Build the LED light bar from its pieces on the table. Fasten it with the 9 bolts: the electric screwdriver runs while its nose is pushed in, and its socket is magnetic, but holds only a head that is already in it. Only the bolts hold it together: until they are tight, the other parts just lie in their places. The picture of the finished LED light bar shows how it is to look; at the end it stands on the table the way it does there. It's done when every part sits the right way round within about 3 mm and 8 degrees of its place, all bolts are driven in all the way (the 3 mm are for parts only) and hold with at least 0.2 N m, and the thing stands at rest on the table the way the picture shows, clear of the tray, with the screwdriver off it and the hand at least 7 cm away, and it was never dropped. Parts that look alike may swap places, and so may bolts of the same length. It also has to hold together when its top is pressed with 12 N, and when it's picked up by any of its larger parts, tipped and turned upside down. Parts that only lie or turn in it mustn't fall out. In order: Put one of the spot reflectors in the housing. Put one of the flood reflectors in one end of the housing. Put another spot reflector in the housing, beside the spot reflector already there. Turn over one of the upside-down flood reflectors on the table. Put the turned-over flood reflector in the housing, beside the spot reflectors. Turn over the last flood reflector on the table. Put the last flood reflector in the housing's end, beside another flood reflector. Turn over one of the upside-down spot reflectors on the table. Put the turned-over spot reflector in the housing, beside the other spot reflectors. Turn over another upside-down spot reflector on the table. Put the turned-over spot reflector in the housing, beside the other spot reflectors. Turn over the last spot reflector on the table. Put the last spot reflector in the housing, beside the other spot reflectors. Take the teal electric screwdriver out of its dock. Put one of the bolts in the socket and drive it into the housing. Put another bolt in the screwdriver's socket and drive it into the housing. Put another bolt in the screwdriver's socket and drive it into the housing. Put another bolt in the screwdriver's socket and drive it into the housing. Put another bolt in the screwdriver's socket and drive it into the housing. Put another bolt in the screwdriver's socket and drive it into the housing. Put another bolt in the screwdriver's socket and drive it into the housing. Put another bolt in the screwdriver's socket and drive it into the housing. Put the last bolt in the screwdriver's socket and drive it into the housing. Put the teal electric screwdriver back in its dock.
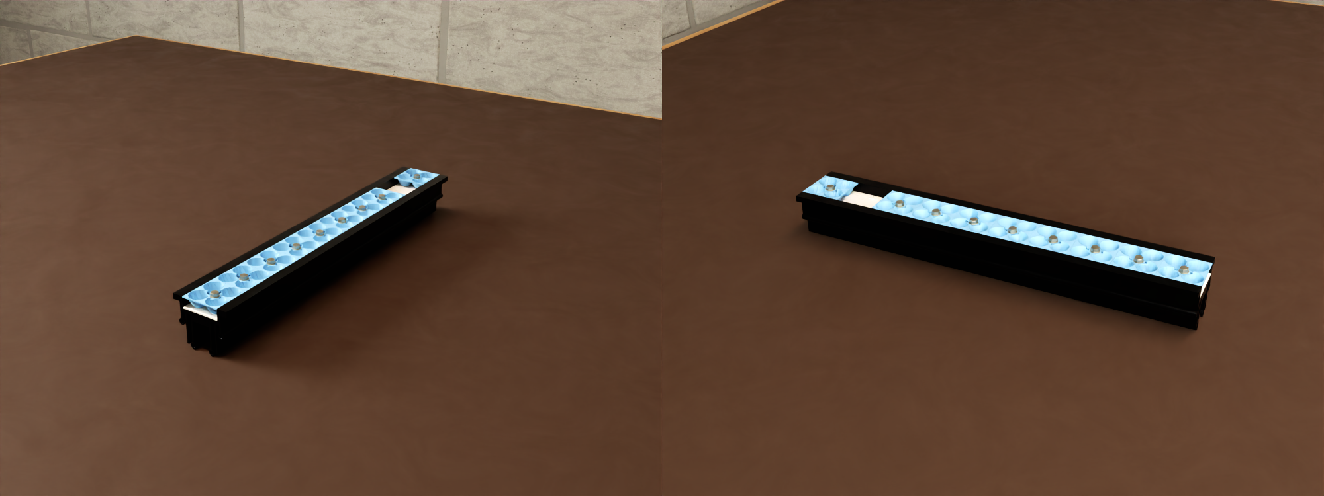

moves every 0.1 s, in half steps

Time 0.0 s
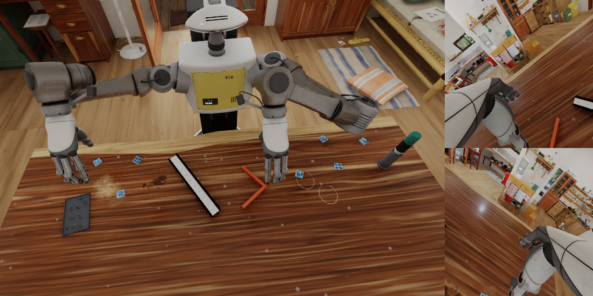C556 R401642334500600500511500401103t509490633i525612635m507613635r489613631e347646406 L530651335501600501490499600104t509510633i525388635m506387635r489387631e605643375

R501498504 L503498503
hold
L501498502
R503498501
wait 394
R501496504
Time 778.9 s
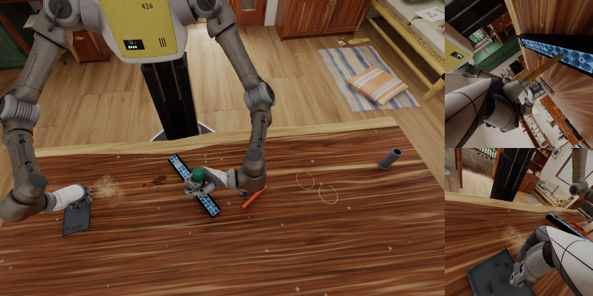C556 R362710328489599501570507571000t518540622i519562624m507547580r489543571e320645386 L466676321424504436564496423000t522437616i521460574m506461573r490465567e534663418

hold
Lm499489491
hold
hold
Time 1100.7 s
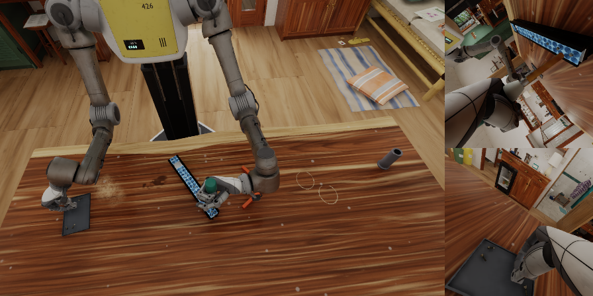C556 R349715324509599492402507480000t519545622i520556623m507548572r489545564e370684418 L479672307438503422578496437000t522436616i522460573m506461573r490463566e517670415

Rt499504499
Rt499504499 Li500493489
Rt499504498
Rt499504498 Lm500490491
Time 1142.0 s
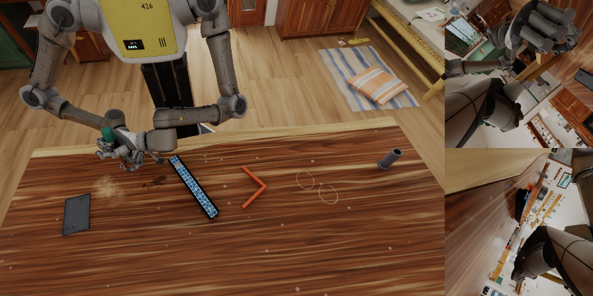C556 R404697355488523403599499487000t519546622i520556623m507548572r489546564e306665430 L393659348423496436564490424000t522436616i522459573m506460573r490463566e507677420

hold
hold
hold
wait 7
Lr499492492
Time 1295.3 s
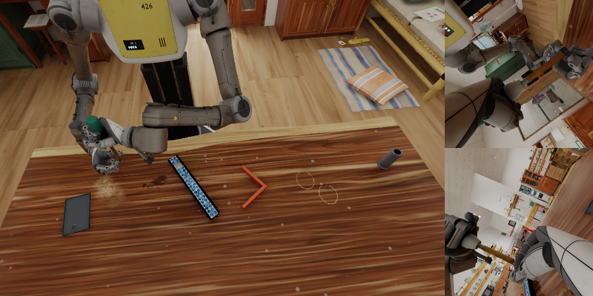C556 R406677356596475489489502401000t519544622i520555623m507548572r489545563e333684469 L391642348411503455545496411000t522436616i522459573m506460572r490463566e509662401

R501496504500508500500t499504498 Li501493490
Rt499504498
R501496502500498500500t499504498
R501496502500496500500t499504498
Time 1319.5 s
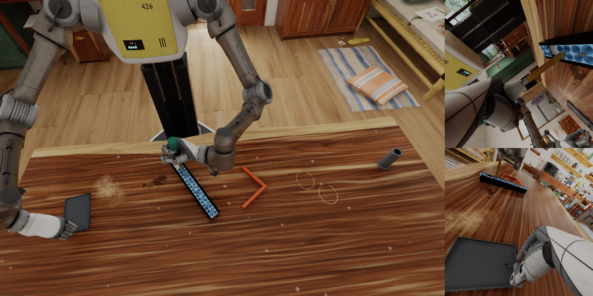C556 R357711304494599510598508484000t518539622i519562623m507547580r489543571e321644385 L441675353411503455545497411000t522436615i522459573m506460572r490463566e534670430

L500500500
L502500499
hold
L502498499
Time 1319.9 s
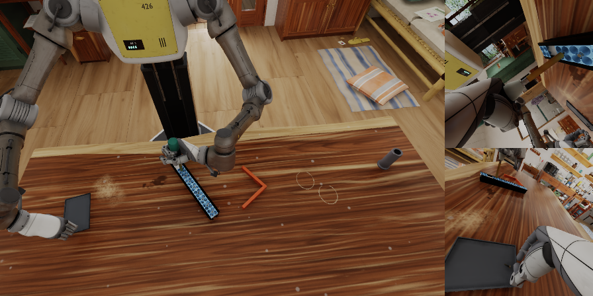C556 R357710304494599510598508484000t518539622i519562623m507547580r489543571e321644385 L441675352411503455545497411000t522436615i522459573m506460572r490463566e534670430

R501498502 L502498499i501494489
L501498502m499490492
L497498505
L495498506
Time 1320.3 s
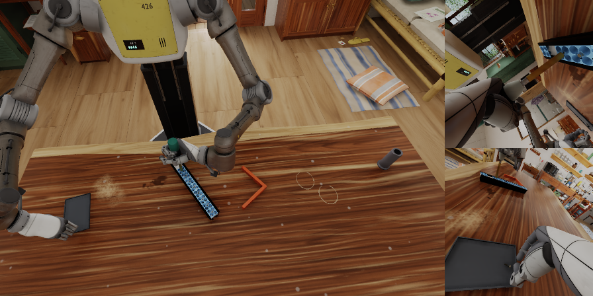C556 R357711304494599510598508484000t518539622i519562623m507547580r489543571e321644385 L440675352411503455545497411000t522436615i522459572m506460572r490463566e534670430

L495498506
L496498508
L496498508
hold
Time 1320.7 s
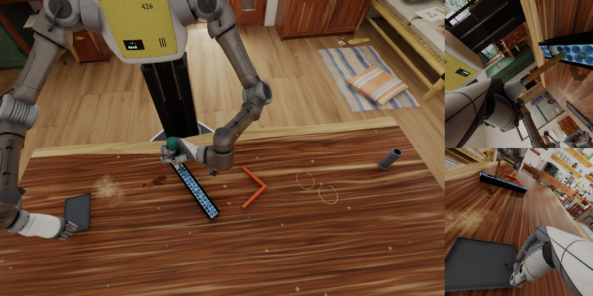C556 R357711304494599510598508484000t518539622i519562623m507547580r489543571e321644385 L440675353411503455545496411000t522436616i522459572m506460572r490463566e534670430

L501498502
L504498501
L504498499
L504502499
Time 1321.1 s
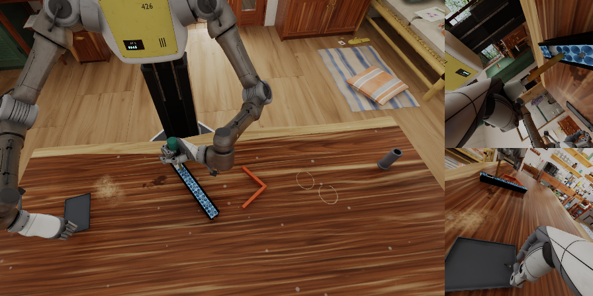C556 R357711304494599510598508484000t518539622i519562623m507547580r489543571e321644385 L440675353411503455545496411000t522436616i522459572m506460572r490463566e534670430

L503504501i500494490m500490492r500492494
L503506503
L501506502
L501506502
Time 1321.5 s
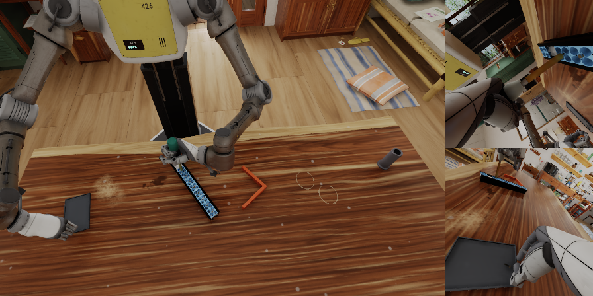C556 R357711304494599510598508484000t518539622i519562623m507547580r489543571e321644385 L440676353411504455545497411000t522436615i522459573m506460572r490463566e534670430

hold
hold
Lm501490491
L503504503
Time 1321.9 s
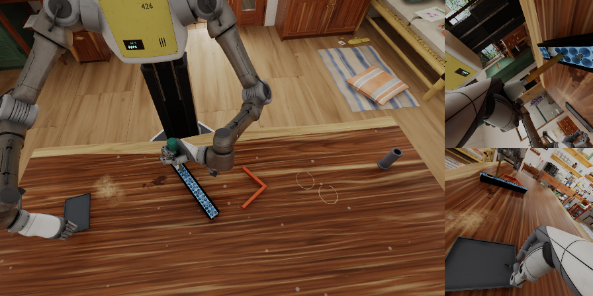C556 R357711304494599510598508484000t518539622i519562623m507547580r489543571e321644385 L440676353411504455545496411000t522436615i522459573m506460572r490463566e534670430

hold
hold
L501504502r499493493
hold
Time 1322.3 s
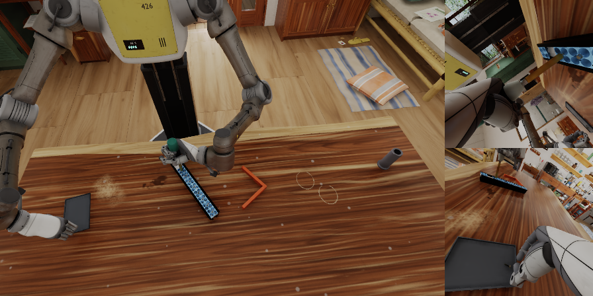C556 R357711304494599510598508484000t518539622i519562623m507547580r489543571e321644385 L440676353411504455545496411000t522436615i522459573m506460572r490463566e534670430

hold
Lm500490492
L503504503
hold
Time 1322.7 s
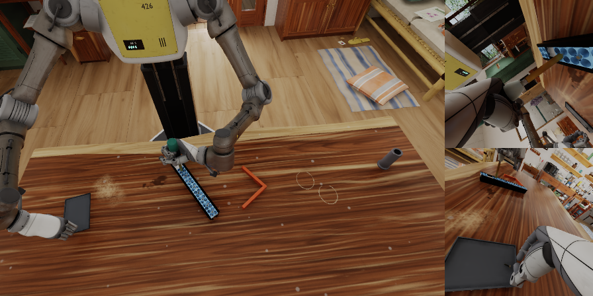C556 R357711304494599510598508484000t518539622i519562623m507547580r489543571e321644385 L440677353411504455545496411000t522436615i522459572m506460572r490463566e534670430

hold
L501504504
hold
hold
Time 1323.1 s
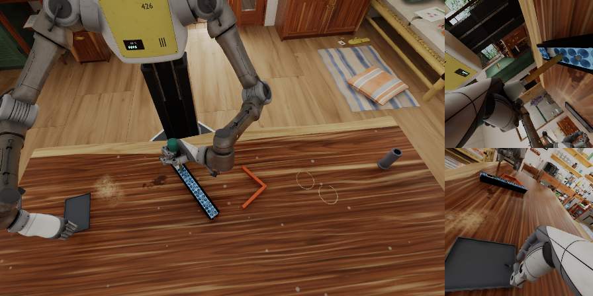C556 R357711304494599510598508484000t518539622i519562623m507547580r489543571e321644385 L440677353411504455545496411000t522436615i522459572m506460572r490463566e533670430

Lm499490492
hold
hold
L501504502
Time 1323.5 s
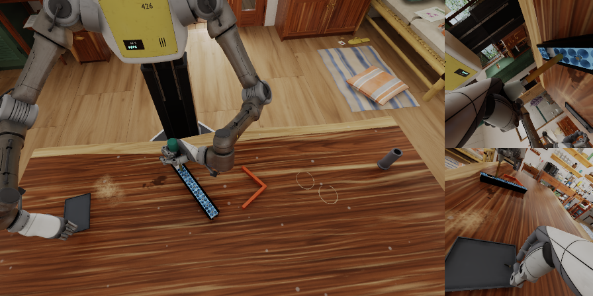C556 R357711304494599510598508484000t518539622i519562623m507547580r489543571e321644385 L440677353411504455545496411000t522436615i521459572m505460572r490463566e533671430

hold
L503506503m500490492
Lr500492494
hold
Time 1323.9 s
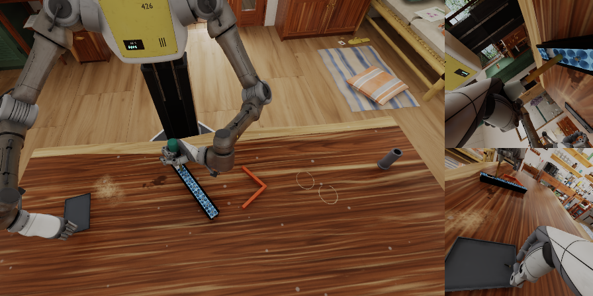C556 R357711304494599510598508484000t518539622i519562623m507547580r489543571e321644385 L440677353411504455545496411000t522436615i521459573m505460572r490463566e533671430

hold
hold
hold
Lm501490492
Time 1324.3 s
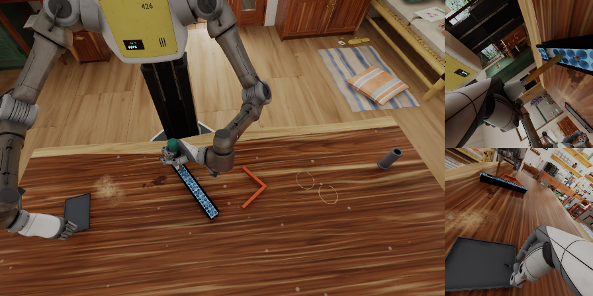C556 R357711304494599510598508484000t518539622i519562623m507547580r489543571e321644385 L440677353411504455545496411000t522436615i521459573m506460572r490463566e533671430

hold
hold
hold
hold
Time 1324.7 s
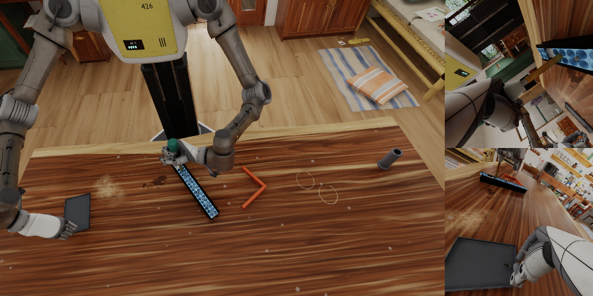C556 R357711304494599510598508484000t518539622i519562623m507547580r489543571e321644385 L440677353411504455545496411000t522436615i522459573m506460572r490463566e533671430

hold
Li501494490
Lm500490492
hold
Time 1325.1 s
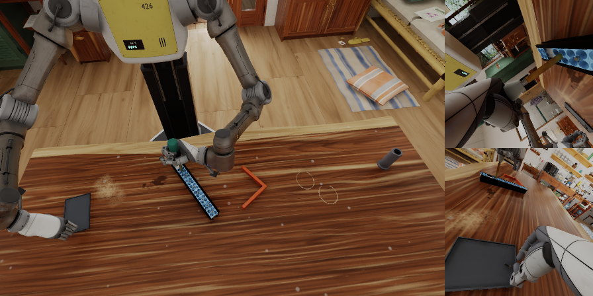C556 R357711304494599510598508484000t518539622i519562623m507547580r489543571e321644385 L440677353411504455545496411000t522436615i522459573m506460572r490463566e533671430

hold
hold
Lr499493493
hold
hold
Lm499490492
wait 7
Lm500490491
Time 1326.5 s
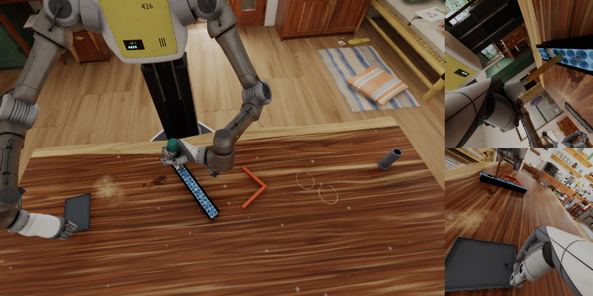C556 R357711304494599510598508484000t518539622i519562623m507547580r489543571e321644385 L440677353411504455545496411000t522436615i522459573m505460572r490463566e533671430

hold
hold
hold
Lm501490492
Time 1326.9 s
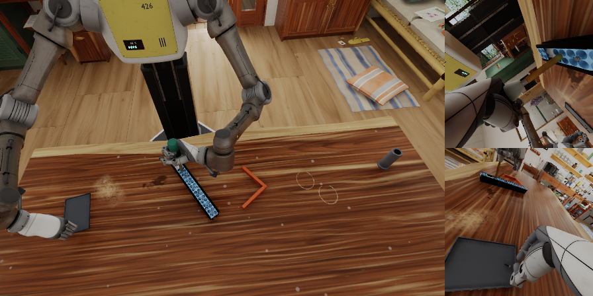C556 R357711304494599510598508484000t518539622i519562623m507547580r489543571e321644385 L440677353411504455545496411000t522436615i522459573m506460572r490463566e533671430

hold
L503498503i500494489
L503494503
L505494503e503496497
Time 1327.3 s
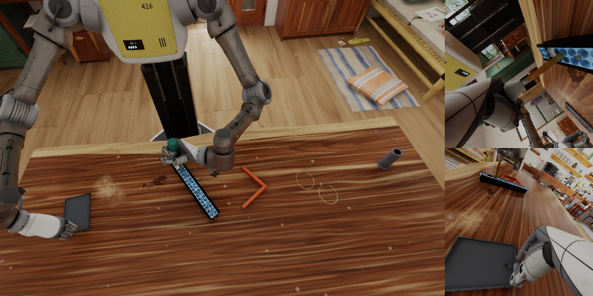C556 R357711304494599510598508484000t518539622i519562623m507547580r489543571e321644385 L440677353411504455545496411000t522436615i522459572m506460572r490463566e534671430

L503494503498500501500m500490492
L495494512490500495500
L486494523481500487500r499492494
L480496529477500482500
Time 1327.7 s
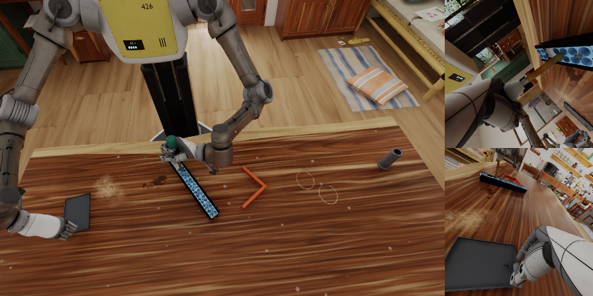C556 R357711304494599510598508484000t518539622i519562623m507547580r489543571e321644385 L438676356411504454545486412000t522436615i522459572m506460572r490463566e535670432

L481500531477502480500
L481504531476502478500
L480506529476500478500m499490492
L482506529477500480500
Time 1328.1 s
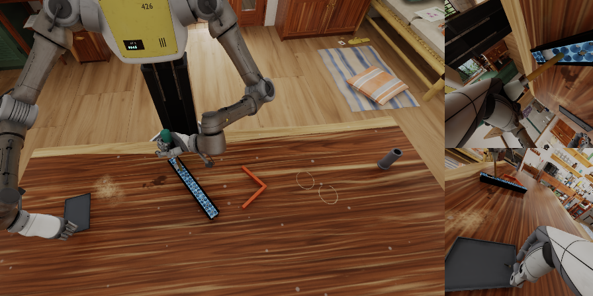C556 R357711304494599510598508484000t518539622i519562623m507547580r489543571e321644385 L434678361412507453541465416000t522436615i522459573m506460572r490463566e537670435

L485506526477500482500
L491504518485500486500
L498498507
L502492499501500497500
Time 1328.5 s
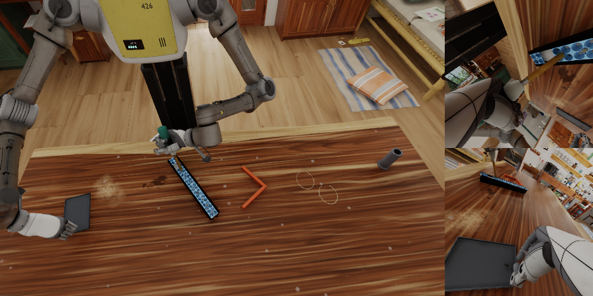C556 R357711304494599510598508484000t518539622i519562623m507547580r489543571e321644385 L432679364412509453539455420000t522436616i522459572m506460572r490463566e538670436

L505486496504500501500
L512478492513500507500
L522472483521500514500
L530474476527500519500
